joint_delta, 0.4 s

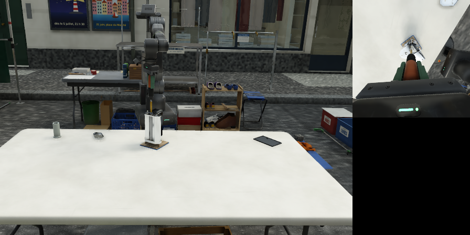R joints 6 20 78 0 82 70, 502 -114 1125, 0 1 -100, -97 -24 0, 29. Torso joints 445. Base. Camera 2268 -432 1518, -92 25 -31, 25 97 2

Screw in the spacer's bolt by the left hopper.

R514502467495534487471 B500500500
